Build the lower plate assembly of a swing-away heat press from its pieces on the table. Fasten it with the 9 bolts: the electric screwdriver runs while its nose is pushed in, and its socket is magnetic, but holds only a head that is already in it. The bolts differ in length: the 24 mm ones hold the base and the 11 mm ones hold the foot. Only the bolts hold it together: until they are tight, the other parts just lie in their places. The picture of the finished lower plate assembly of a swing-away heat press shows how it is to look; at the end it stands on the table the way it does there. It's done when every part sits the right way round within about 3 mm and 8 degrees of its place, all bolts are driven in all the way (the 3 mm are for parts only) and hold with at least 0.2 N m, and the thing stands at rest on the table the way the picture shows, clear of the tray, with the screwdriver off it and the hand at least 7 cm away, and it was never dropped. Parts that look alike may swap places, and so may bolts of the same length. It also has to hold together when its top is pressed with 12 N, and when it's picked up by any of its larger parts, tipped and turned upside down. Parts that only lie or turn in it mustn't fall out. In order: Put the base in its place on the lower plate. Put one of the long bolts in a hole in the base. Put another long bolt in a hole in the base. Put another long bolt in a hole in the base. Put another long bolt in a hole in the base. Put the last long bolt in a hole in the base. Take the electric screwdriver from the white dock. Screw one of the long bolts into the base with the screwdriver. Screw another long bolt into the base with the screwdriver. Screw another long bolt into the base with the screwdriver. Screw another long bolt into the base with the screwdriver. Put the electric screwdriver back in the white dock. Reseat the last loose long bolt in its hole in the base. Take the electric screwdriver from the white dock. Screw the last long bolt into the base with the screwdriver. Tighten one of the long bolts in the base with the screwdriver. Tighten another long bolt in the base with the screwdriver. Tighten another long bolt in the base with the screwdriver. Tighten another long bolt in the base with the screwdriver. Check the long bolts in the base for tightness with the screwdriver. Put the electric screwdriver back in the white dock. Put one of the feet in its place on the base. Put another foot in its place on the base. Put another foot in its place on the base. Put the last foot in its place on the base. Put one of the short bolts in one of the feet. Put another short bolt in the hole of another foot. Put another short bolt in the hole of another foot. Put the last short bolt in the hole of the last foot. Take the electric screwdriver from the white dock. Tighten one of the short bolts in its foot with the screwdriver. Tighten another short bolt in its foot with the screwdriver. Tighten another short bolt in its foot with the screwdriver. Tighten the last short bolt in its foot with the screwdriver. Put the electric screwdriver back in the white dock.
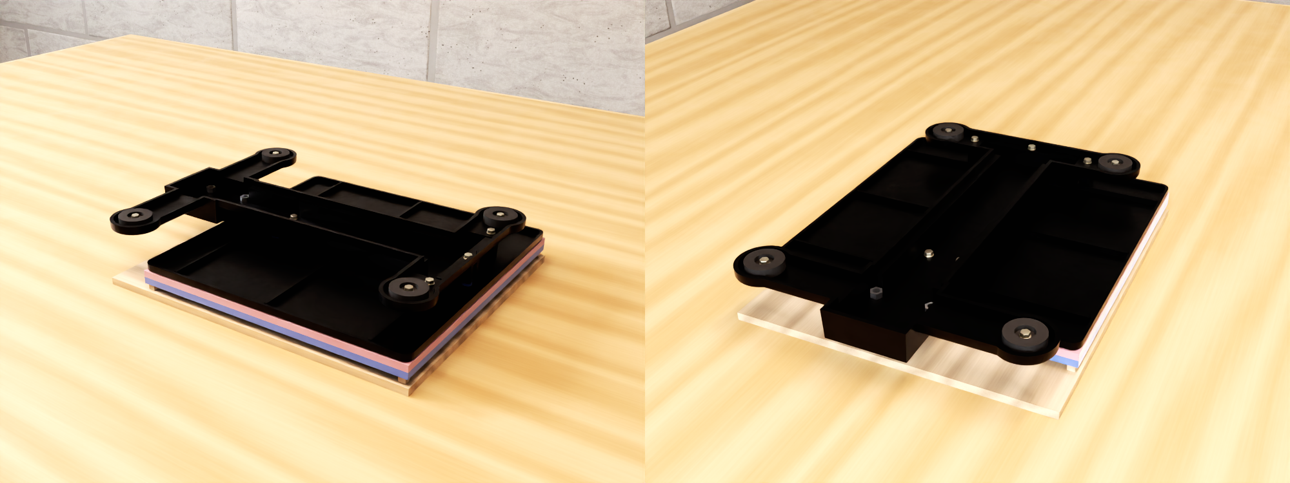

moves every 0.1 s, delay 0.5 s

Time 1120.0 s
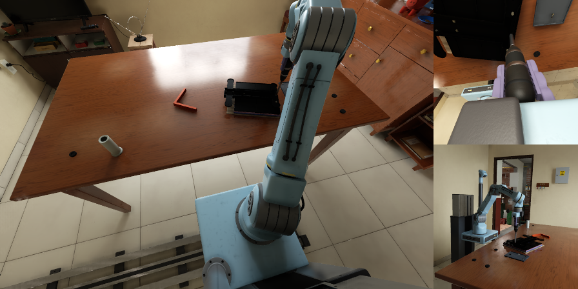C557 R574608417500600500597500523032e552541340

R501504499
R500505499
hold
R500504500
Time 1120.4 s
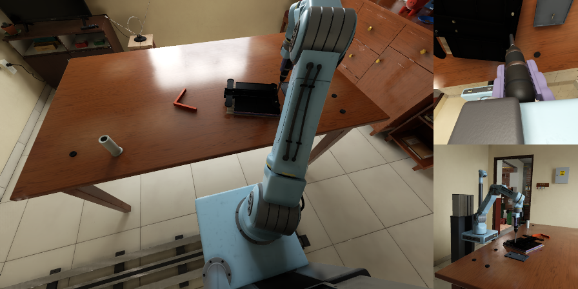C558 R574609417500600500597500523032e552541340

hold
R501505500
hold
hold
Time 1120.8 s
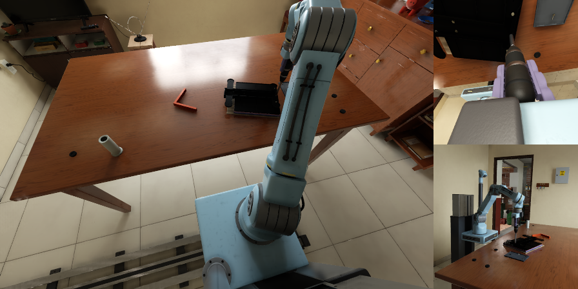C557 R574609417500600500597500523032e552541340

R500505500
hold
hold
R501505499
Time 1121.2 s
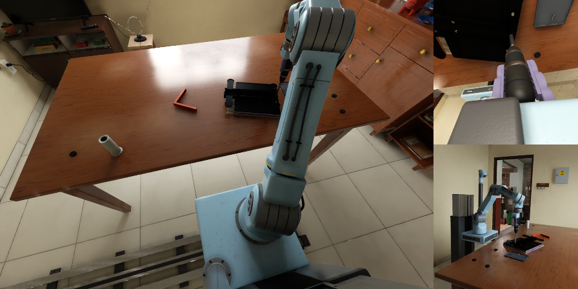C557 R574610417500600500597500523032e552541340

hold
R500505500
R500505500
hold
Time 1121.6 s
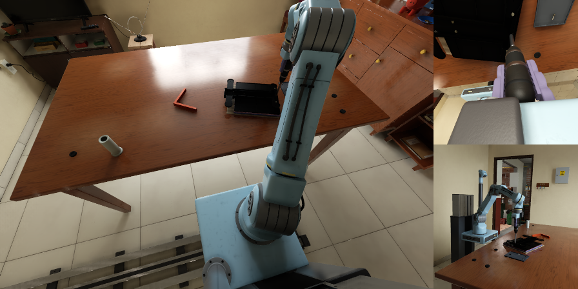C557 R574610417500600500597500523032e552541340

hold
R501506500
hold
hold
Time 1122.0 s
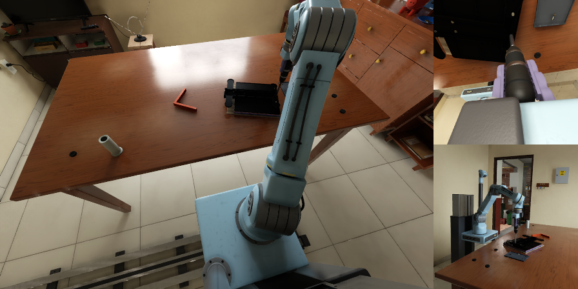C557 R574610417501600500597499523032e552541340

hold
hold
hold
hold
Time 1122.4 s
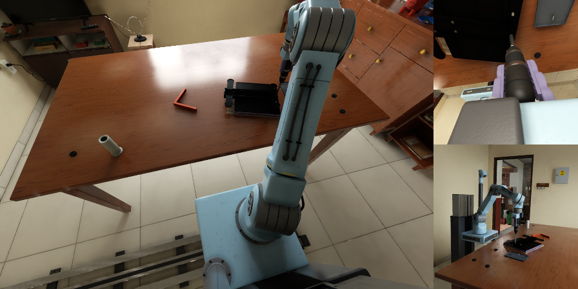C557 R574610417500600500597500523032e552541341

hold
R500506500
hold
hold
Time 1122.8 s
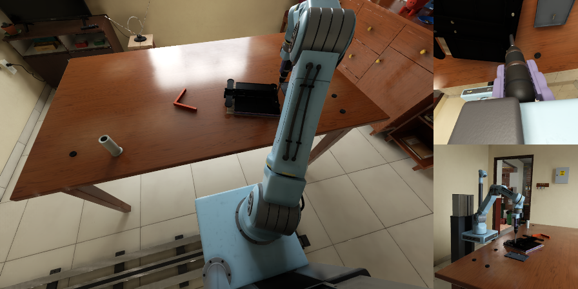C557 R574610417500600500597500523032e552541341

hold
hold
hold
hold
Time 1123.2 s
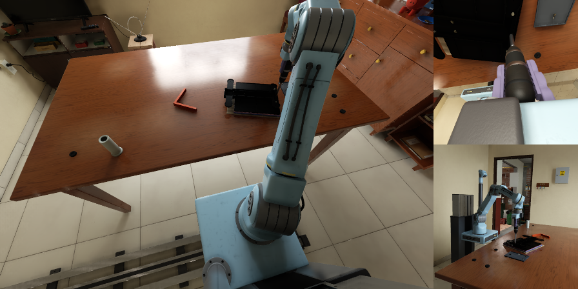C557 R574611417501600500597500523032e552541341

hold
hold
hold
R501505500
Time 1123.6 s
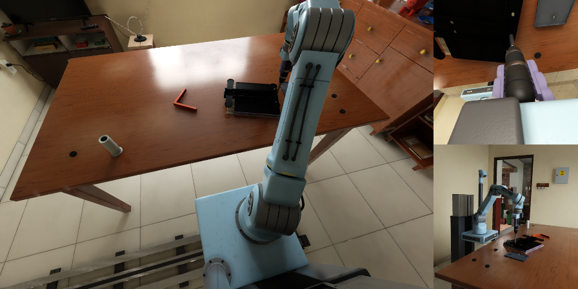C557 R574611417501600499597500524032e552541341

hold
hold
hold
hold
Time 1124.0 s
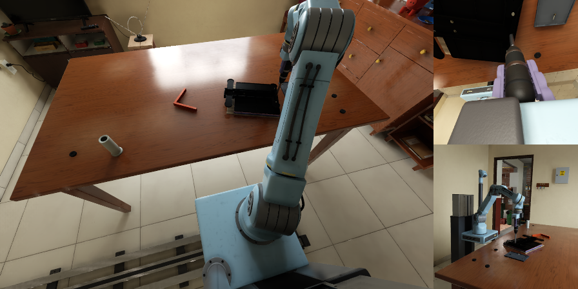C557 R574611417501600499597500523032e552541341

hold
R500506500
hold
hold
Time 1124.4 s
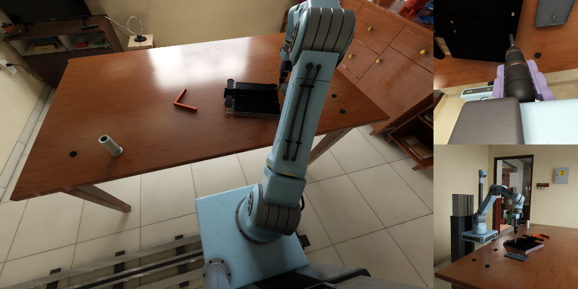C557 R574611417500600500597500523032e552541341

R501505501
hold
hold
hold
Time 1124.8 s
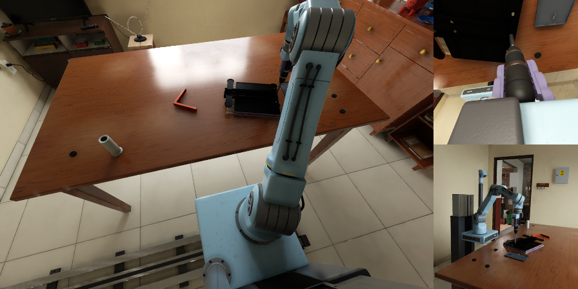C557 R574611417500600500597500523032e552541341

R500506500
hold
hold
hold
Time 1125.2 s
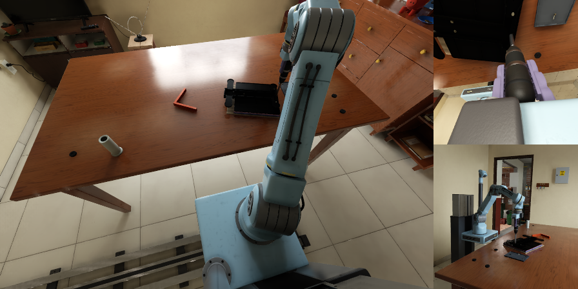C557 R574611417500600499597500523032e552541341

hold
hold
R501505501
R501501500
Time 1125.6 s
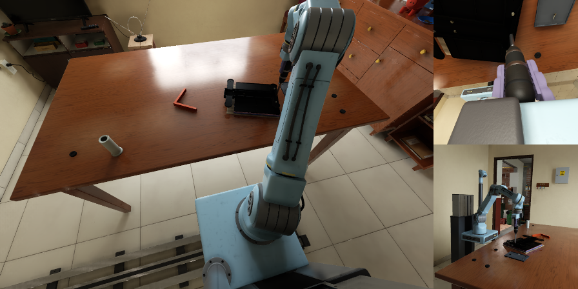C557 R574611417501600500597500523032e552541341

R501496500
R501491500
R500488502
R500484511
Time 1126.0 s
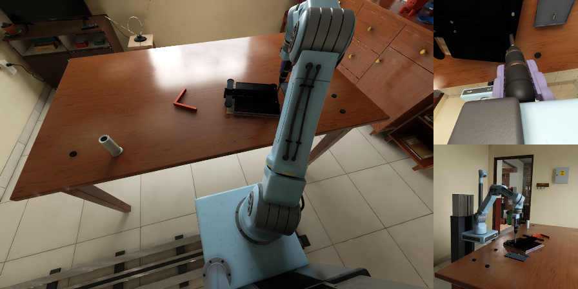C557 R574611417501600500597500523032e552541341

R500487521
R501495529
R500500528
R500505518
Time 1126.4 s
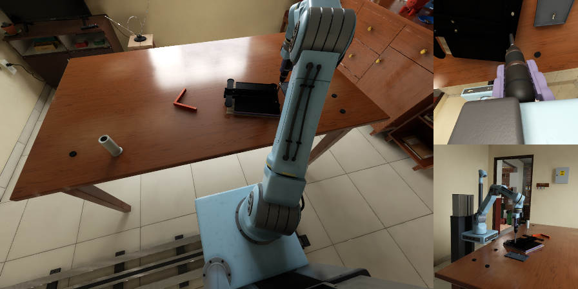C558 R574608417500600499597500523032e552541340

R500507507
R500504501
R500502500
hold
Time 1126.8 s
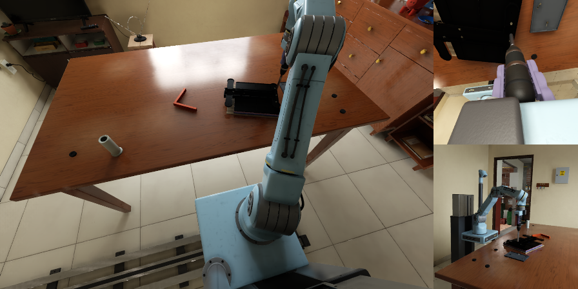C558 R574604426500600499597500523032e553551349

hold
hold
hold
hold
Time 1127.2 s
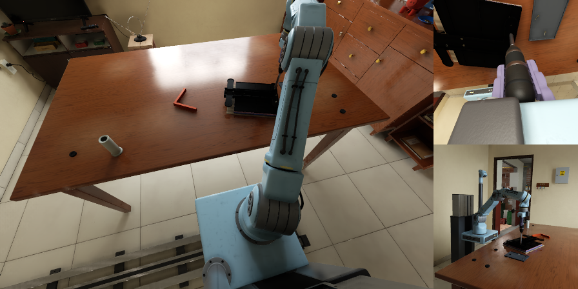C558 R574607430500600499597500523032e554553351

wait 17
R500502500
R500504500
R500506499
R500506499
R500506500
R500505500500500500500
hold
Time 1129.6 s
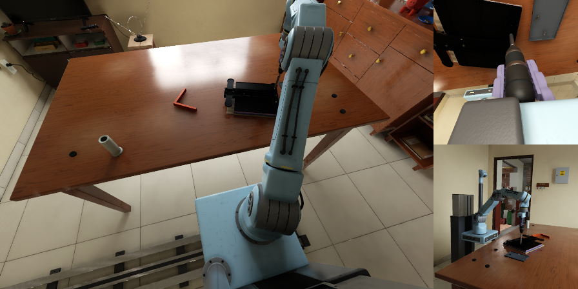C558 R574608430500600499597500523032e554553351

R501504500
hold
R500504501
R500505501
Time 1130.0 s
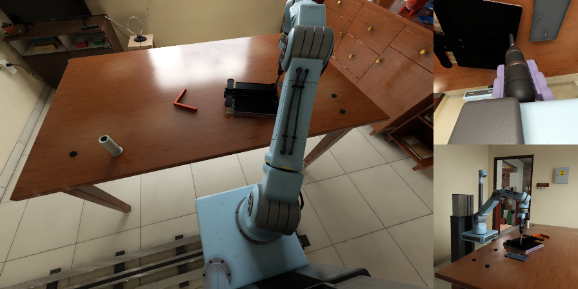C558 R574609430500600500597500523032e554553351

hold
hold
R501504500
R501505500
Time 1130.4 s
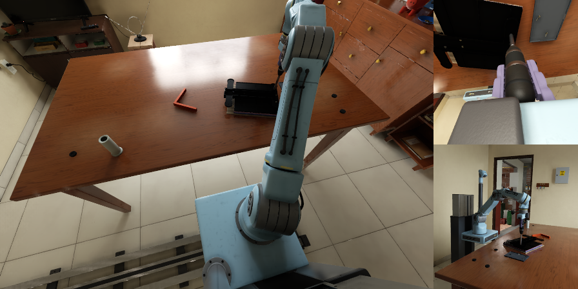C557 R574609430500600500597500523032e554553351

hold
R500505501
hold
R500505500
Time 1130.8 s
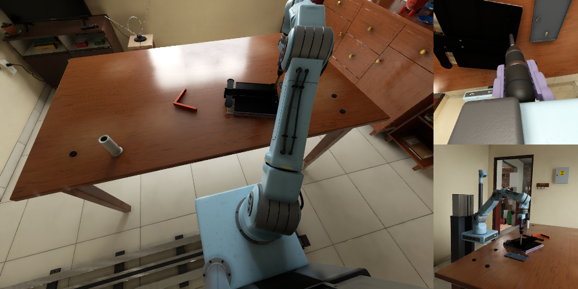C557 R574610430500600500597500523032e554553351

R501505500
hold
R500505501
hold
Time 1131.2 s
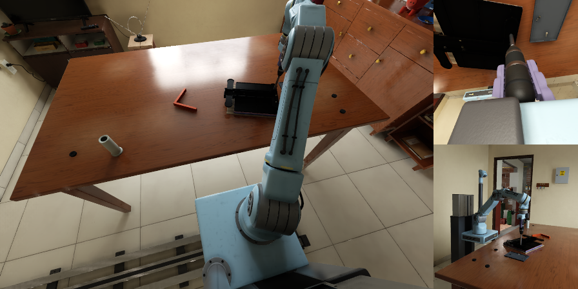C557 R574610430500600500597500523032e554553351

R500505500
R501505500
hold
hold
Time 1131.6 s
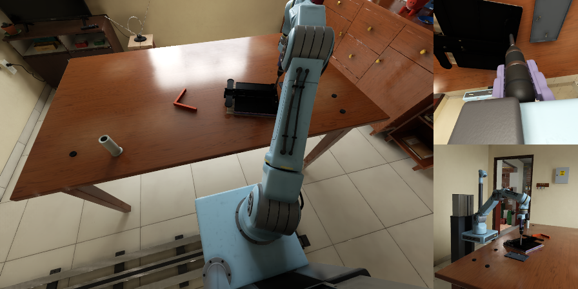C557 R574610430500600500597500523032e554553351

R500506501
hold
hold
hold
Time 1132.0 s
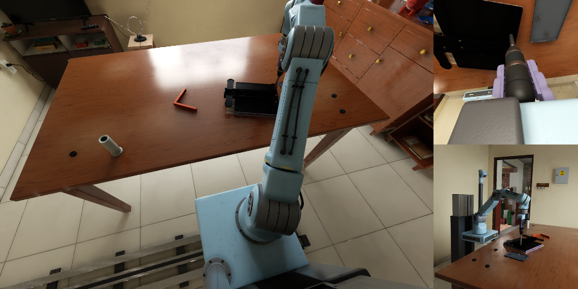C557 R574610430500600500597500523032e554552351

hold
hold
hold
hold
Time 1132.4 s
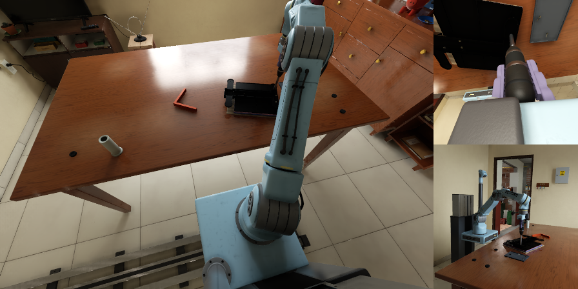C557 R574611430500600500597500523032e554553351

hold
hold
hold
hold
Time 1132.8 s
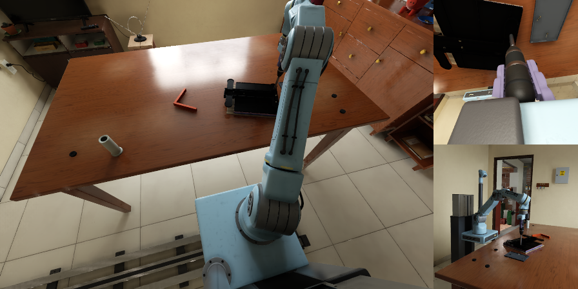C557 R574611430500600500597500523032e554553351

hold
hold
R501506500
hold
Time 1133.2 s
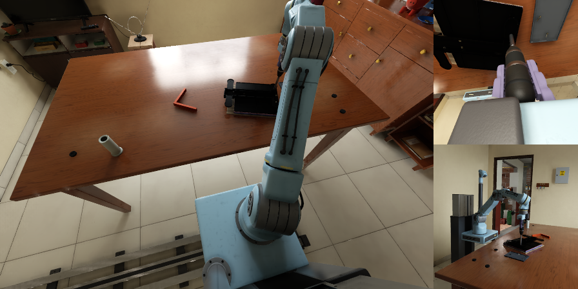C557 R574611430500600500597500523032e554553351

hold
R500505501
hold
hold
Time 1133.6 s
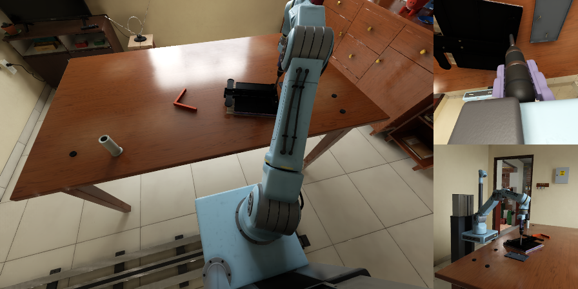C557 R574611430500600500597500523032e554553351

R501506501
hold
hold
hold
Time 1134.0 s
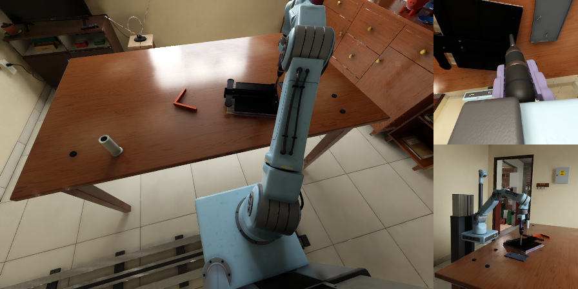C557 R574611430500600500597500523032e554553351

hold
R501505501
hold
hold
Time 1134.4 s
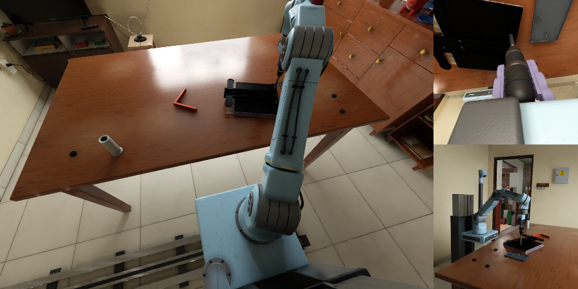C557 R574611430500600500597500523032e554553351

hold
hold
hold
hold
